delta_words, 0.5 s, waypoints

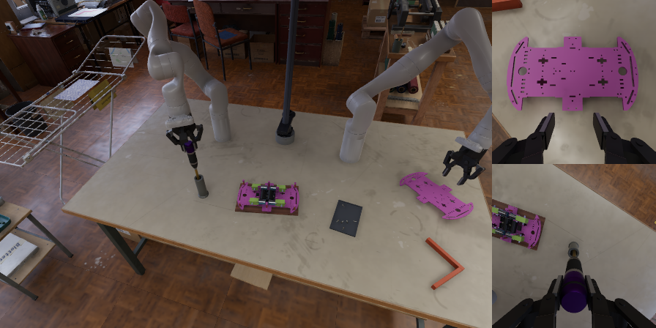R -266 662 801, 0 100 0, -98 0 -19, 32. L 771 885 775, -28 94 -21, -40 9 91, 56. Camera 1712, -6 69 72, 100 8 0

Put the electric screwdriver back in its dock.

R right 1 down 62 away 1 tipaway 0 close 17 L right 0
